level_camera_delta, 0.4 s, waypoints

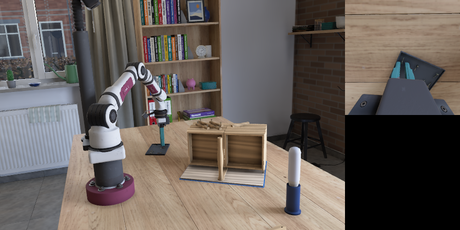R -81 503 1489, 0 100 0, 16 0 -99, 12. Camera 523, -1 23 97, 100 6 0

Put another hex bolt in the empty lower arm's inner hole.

R502500492500500499500
